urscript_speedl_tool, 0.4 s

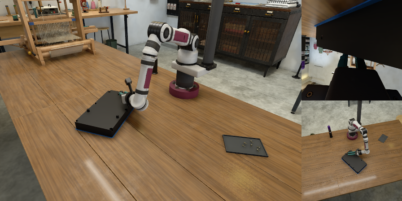R -136 484 868, -39 32 86, -91 0 -42, 16. Camera 538, 1 52 86, 100 -1 0

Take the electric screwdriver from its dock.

speedl(in_tool([-0.005, 0.001, -0.017, 0.00, 0.00, 0.00]), a=5)
rq_move(223)
